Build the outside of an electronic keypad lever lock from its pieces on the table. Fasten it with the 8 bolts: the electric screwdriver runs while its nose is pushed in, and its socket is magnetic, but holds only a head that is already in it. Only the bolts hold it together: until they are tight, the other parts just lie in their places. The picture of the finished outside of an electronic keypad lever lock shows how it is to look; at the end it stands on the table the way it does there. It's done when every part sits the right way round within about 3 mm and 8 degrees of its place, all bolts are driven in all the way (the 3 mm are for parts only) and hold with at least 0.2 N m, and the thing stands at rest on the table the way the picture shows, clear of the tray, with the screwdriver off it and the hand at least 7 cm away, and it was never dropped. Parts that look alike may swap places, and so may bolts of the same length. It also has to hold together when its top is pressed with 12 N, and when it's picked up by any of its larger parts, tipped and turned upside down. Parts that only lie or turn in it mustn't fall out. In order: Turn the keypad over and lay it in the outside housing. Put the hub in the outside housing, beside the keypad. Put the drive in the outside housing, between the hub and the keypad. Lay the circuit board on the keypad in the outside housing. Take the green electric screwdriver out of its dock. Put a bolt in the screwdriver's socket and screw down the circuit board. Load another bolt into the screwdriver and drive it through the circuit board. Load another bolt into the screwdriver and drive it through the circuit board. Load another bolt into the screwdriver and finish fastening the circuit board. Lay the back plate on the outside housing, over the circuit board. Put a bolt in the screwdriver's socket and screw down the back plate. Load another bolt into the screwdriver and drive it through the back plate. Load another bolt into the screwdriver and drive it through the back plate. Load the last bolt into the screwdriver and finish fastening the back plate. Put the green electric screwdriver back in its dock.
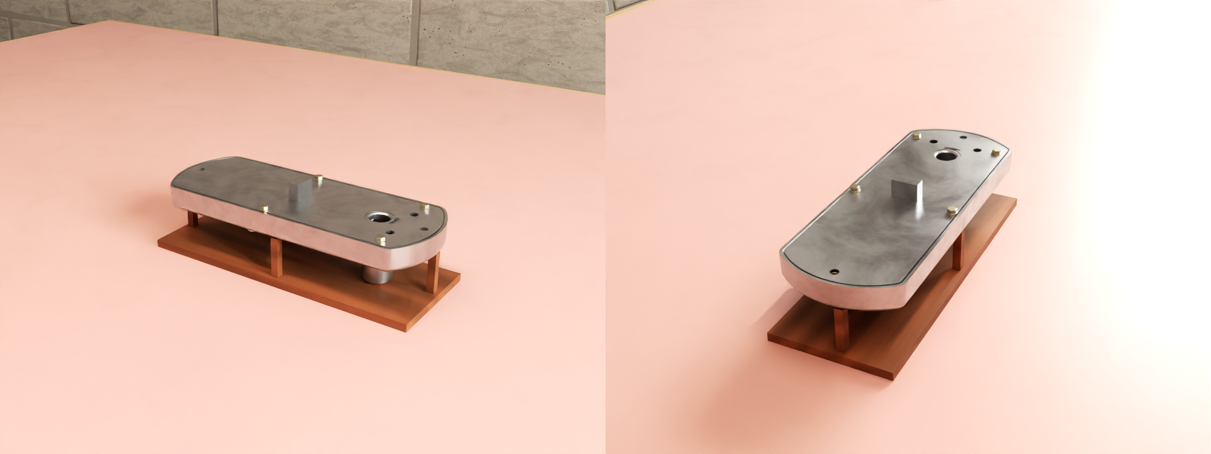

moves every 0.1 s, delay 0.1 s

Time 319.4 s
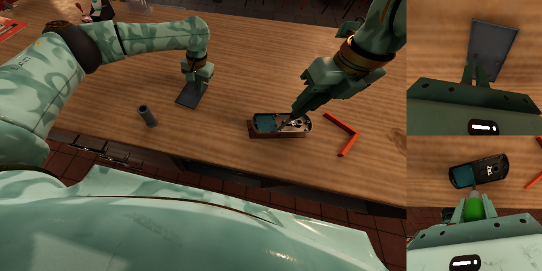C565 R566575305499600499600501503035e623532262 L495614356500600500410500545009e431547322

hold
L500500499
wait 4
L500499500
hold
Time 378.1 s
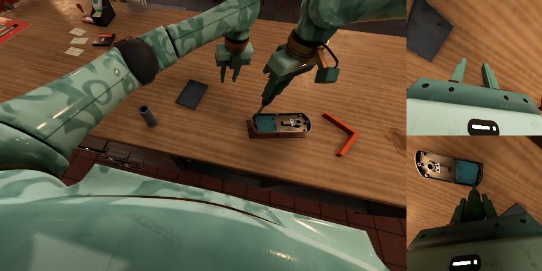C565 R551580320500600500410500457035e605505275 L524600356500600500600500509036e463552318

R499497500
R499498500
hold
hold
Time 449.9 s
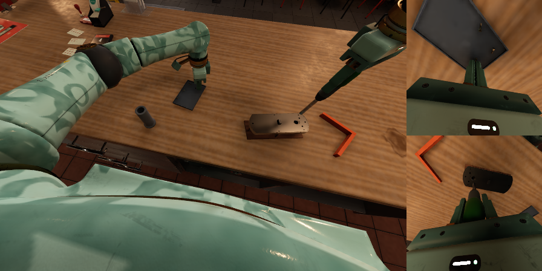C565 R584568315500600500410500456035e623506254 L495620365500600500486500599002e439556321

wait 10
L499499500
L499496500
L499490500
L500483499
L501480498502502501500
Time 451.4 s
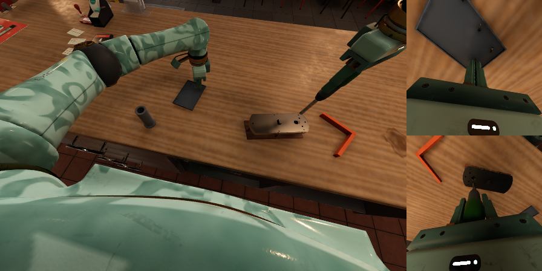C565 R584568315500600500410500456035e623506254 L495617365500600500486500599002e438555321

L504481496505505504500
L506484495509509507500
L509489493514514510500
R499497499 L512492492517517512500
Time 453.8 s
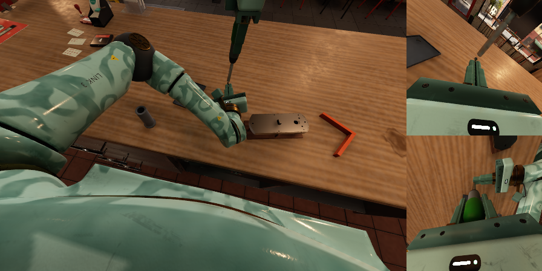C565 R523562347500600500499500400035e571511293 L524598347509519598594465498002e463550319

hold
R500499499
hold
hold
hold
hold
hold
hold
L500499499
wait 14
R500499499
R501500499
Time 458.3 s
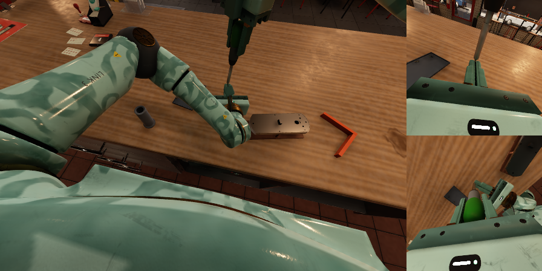C565 R523563347500600499564500423035e572517294 L523597346502520598600499499002e467547318

R500500499500482500500
R500499499500505500500
R500499499500526500500
R500499499500536500500
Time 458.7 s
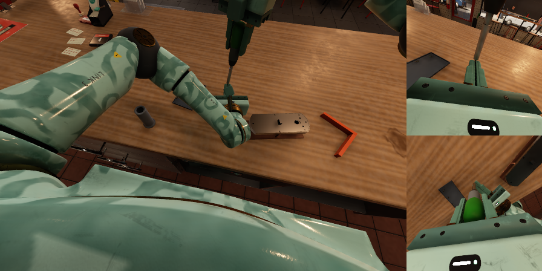C565 R523564347499600500571500430035e572519294 L523597346502520598600499498002e467547318

R500499499500539500500
R500499499500537500500
R500499499500531500500
R500499499500518500500
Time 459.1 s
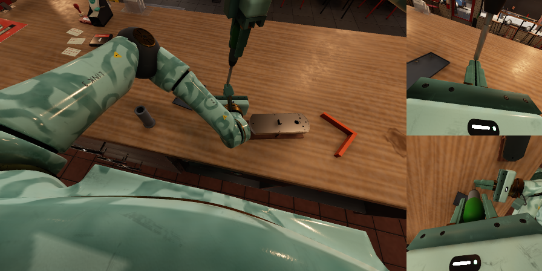C565 R523564346499600500523500403035e572515293 L523597346502520598600499498001e467547318

hold
hold
hold
hold
L499499500500500500514
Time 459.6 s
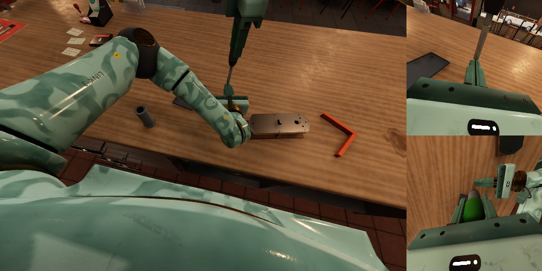C565 R523564346499600500513500401035e572513293 L523597346502520598600499498001e467547318

L499499500500500500509
R499498499
L500500499
R500497499
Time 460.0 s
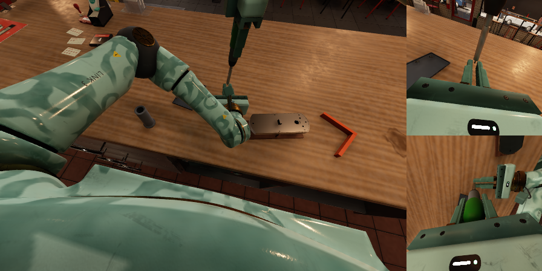C565 R523564346499600500513500401035e572514293 L522597346502520598600499498009e467547318

R500495499
R500492499
R500490500 L500499499
R500490500
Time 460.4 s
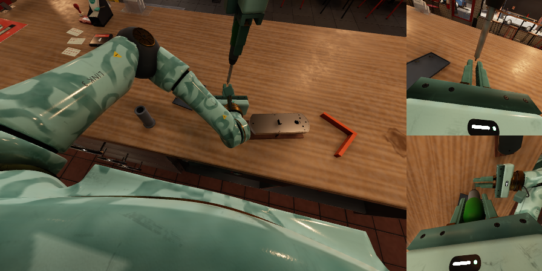C565 R523562346499600500513500401035e572513293 L522597346502520598600499499009e467547318

R499492499
R499494499
hold
hold
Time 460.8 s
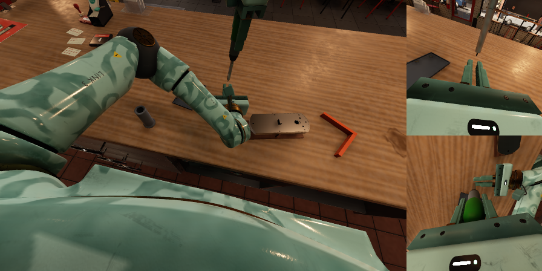C565 R523559346499600500513500401035e571511293 L523597346502520598600499499009e467547318

hold
hold
hold
hold
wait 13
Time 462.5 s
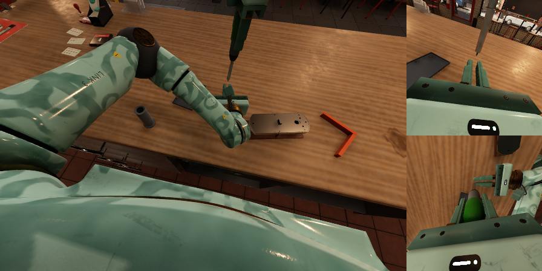C565 R523559346499600500513500401035e571511293 L523597346502520598600499499009e467547318

hold
hold
hold
hold
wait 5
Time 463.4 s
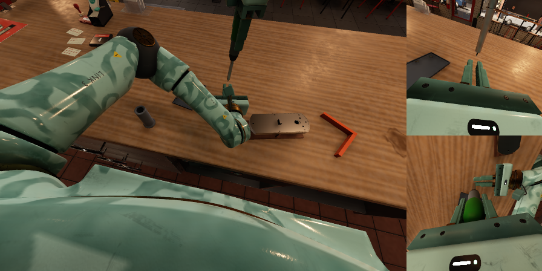C565 R523559346499600500513500401035e571511293 L523597346502520598600499499009e467547318

hold
hold
hold
hold
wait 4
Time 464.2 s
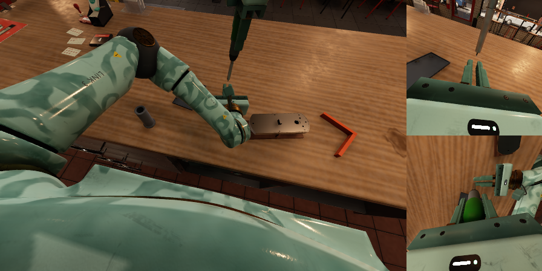C565 R523559346499600500513500401035e571511293 L523597346502520598600499499009e467547318

hold
hold
hold
hold
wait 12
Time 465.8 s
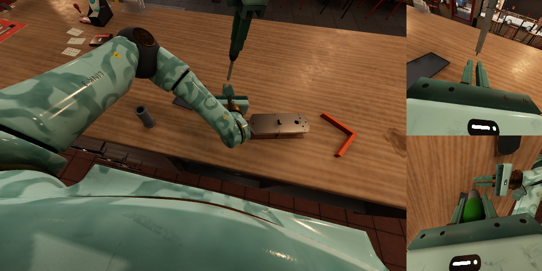C565 R523559346499600500513500401035e571511293 L523597346502520598600499499009e467547318

hold
hold
hold
hold
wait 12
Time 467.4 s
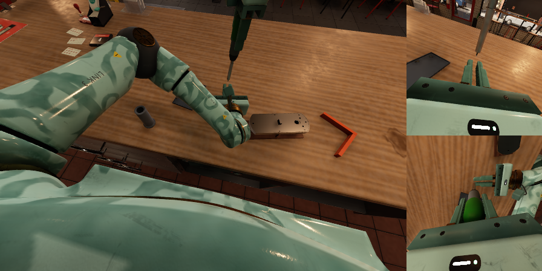C565 R523559346499600500513500401035e571511293 L523597346502520598600499499009e467547318

hold
hold
hold
hold
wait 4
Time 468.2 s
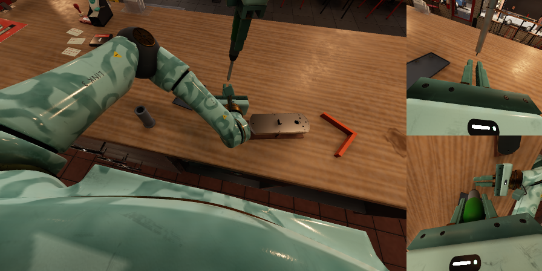C565 R523559346499600500513500401035e571511293 L523597346502520598600499499009e467547318

hold
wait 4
R501498499 L500499498
R504498497500501500500 L500499496
R509497493500503500500 L499499493
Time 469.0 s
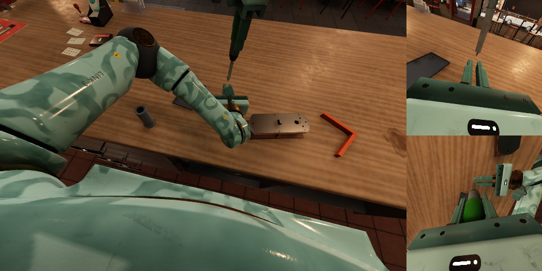C565 R523559346499600500513500401035e571511293 L523597346502520598600499499009e467547318

R517498488500509500500 L496499490498497498500e498503498
R526500484500516500500 L493500491495494495500
R533503480500525500500 L489503497492489491500
R536508477500533500500 L484505505489484488500
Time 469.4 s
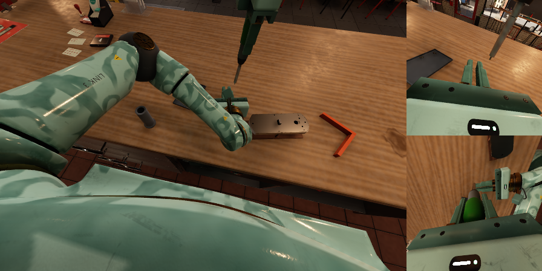C565 R531560342499600501499501400035e581510290 L521598343498523597600495503009e466550318

R537509476499536500500e536487478 L480506513486481485500
R537508476499537500500 L478508516485479483500
R536508476499538500500 L478508516485478483500
R537510477499537500500 L479508516484478483500
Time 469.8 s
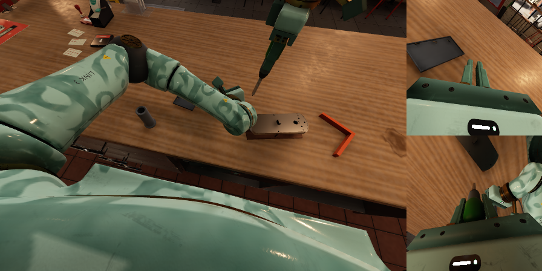C565 R547565333499600501448501415035e598505280 L513602349479545587591477533009e459552320

R535510479499534500500 L479507517484478482500
R531510481499529500500 L480507516484479482500
R523510485499519499500 L480507515484479482500
R515510490500510499500 L481506515484479483500
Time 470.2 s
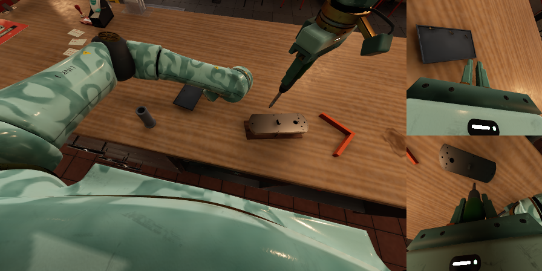C565 R562570323499600501413500451035e610504270 L503606356470571563566468568009e449551322

R508508494500504500500 L482506516484478483500
R504506496 L483506515485478482500
R501503498 L483506515485478482500
L483506515485479483500
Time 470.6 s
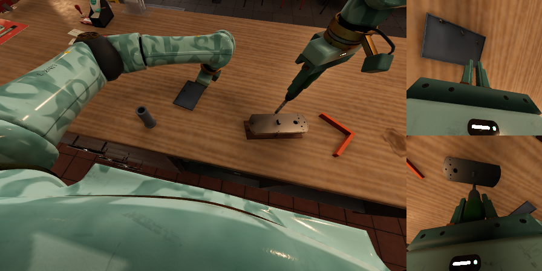C565 R567574320500600501409500460035e614506267 L496609363475591533531475592009e441552322

R500499500 L485506514485480484500
L487507512487483485500
R500499499 L490509509491487488500
L493511506495491493500
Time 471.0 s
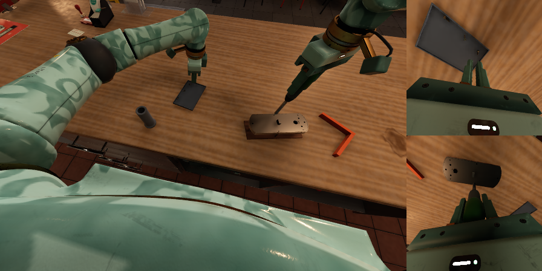C565 R567575320500600500409500459035e614506267 L489612369493600506497494600009e436554321

L497510502497495497500
L500507500499499499500
L500504499
L499502499
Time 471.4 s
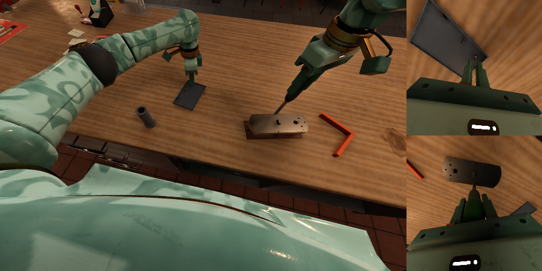C565 R567575320500600500409500459035e614506267 L487616371500600500488500599009e436556321

hold
L500500500
hold
hold
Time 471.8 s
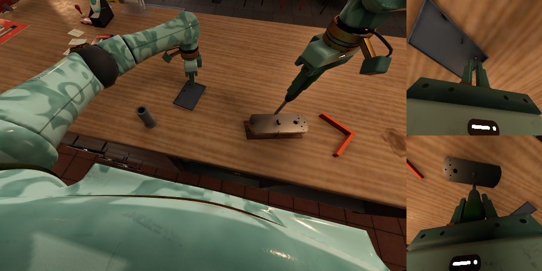C565 R567575320500600500409500459035e614506267 L487617371500600500488500599009e436556321

hold
hold
hold
hold
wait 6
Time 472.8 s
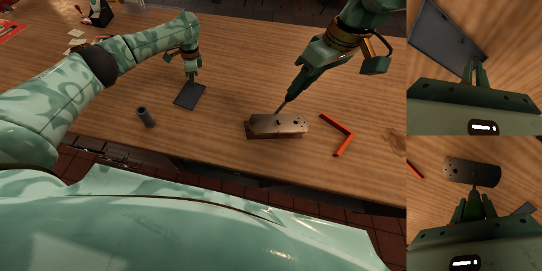C565 R567575320500600500409500459035e614506267 L487617371500600500488500599009e436556321

hold
hold
hold
hold
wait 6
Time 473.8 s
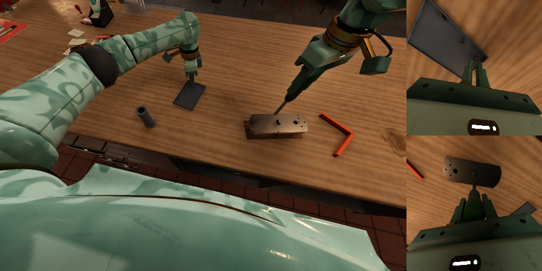C565 R567575320500600500409500459035e614506267 L487617371500600500488500599009e436556321

hold
hold
hold
hold
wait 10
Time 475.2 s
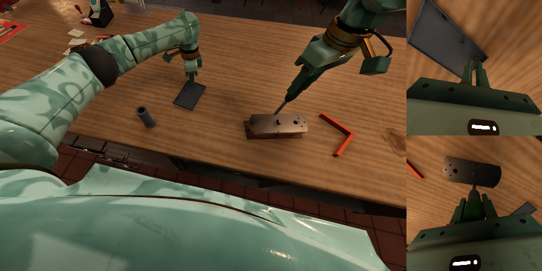C565 R567575320500600500409500459035e614506267 L487617371500600500488500599009e436556321

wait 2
R500499500 L499499500
R501500501500501500500 L497500501
R501500502 L496501502500500500503
R501500501 L496502502500500500503
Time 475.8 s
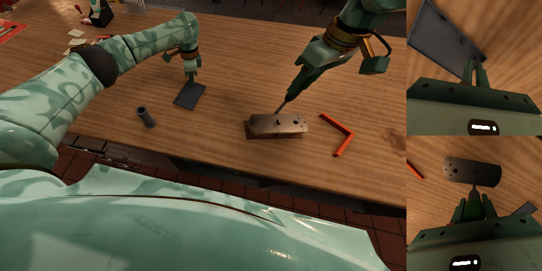C565 R567575321500600500408500460035e614506267 L486618372500600500488500599009e436556321

R500500499 L498503501500500500489
R500500499 L499503500
R500500499
R499501499 L500501499
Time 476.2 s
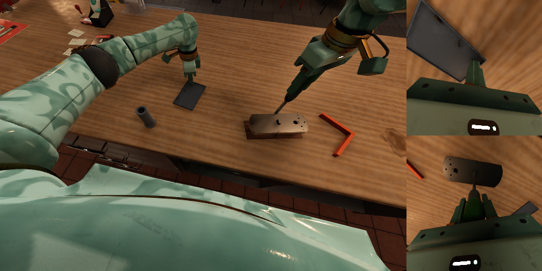C565 R567576321500600500408500460035e614507267 L486619372500600500488500599000e436557320

R499501499 L499501499
R500500499 L498501498
R500500499 L497501497
L496501496
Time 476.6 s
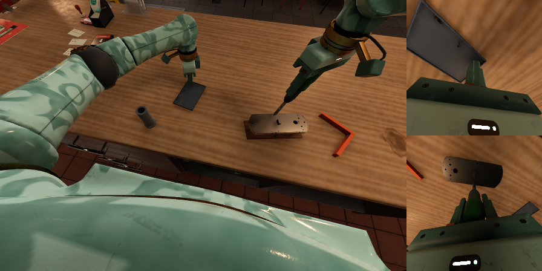C565 R567577321500600500408500460035e614507267 L485619372500600500488500599000e435557320

R499499500 L495501495
L494501495
R500499500 L495501496
L496501497
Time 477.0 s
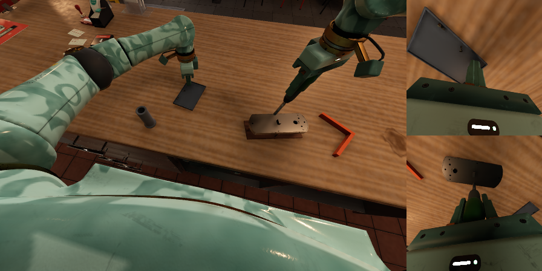C565 R567577321500600500408500460035e614507267 L483619370500600500488500599000e432558320

L497500497
L498498498
L501496499500498500500
L506494500500494500500
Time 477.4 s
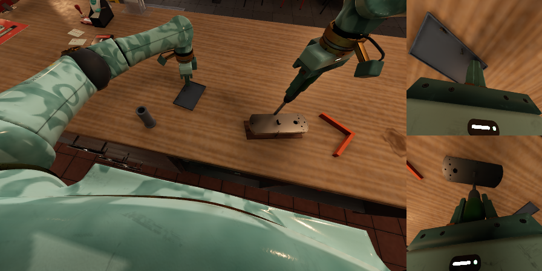C565 R567577321500600500408500460035e614507267 L482619370500600500487500599000e431558320

L508495500500491500514
L507496500500491500509
L505497500501493500500
L503499499
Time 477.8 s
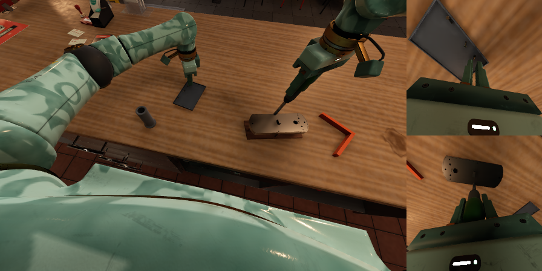C565 R567577321500600500408500460035e614507267 L485617370500600500475500597008e433556320

hold
hold
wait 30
L499500500500499500500
L499501500
